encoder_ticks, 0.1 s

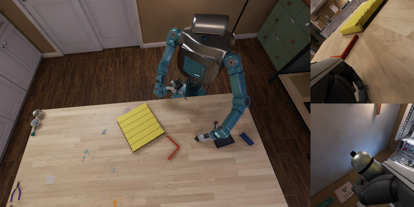R joints 44 3 -34 79 144 -79 1, 389 39 313, -87 31 37, 46 76 45, 0, tips 35 64 103, 20 37 68, 6 37 67. L joints 39 45 -21 75 75 -61 -43, 572 362 -6, 4 -3 -100, -76 65 -5, 0, tips 18 -39 104, 19 -55 106, 6 -44 71. Torso joints 236. Base. Camera 955 301 1157, -32 -32 -89, -62 78 -6
2553,2082,1658,2945,3685,1155,2062,0,35,64,103,20,37,68,6,37,67,2488,2559,1805,2905,2897,1356,1561,0,18,-39,104,19,-55,106,6,-44,71,236,0,0,2048

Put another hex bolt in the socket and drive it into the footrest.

2555,2082,1658,2945,3684,1154,2060,0,35,65,102,21,46,57,6,46,57,2487,2557,1804,2899,2897,1358,1557,0,18,-41,104,19,-54,106,6,-44,68,236,0,0,2048
